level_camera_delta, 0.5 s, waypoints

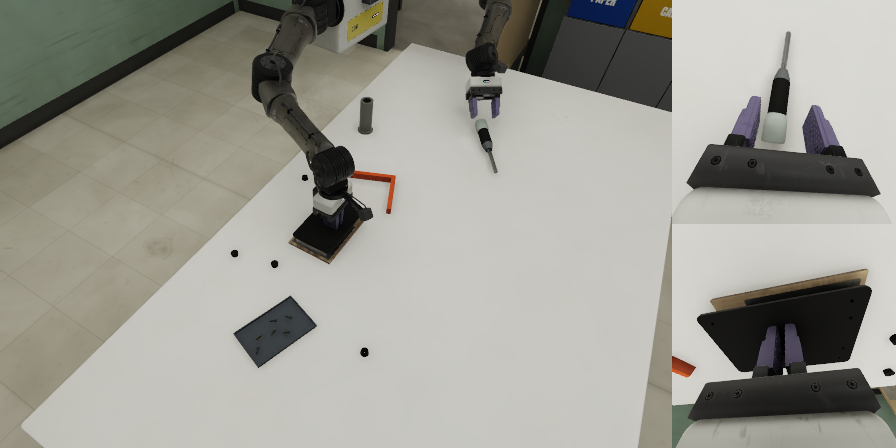R -8 822 752, -1 100 0, -54 0 -84, 8. L 446 789 1158, 1 57 -82, -100 0 -2, 54. Base. Camera 865, 0 74 67, 100 0 0

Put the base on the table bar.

R500505499500500499492 L500500499500500500500 B500500500
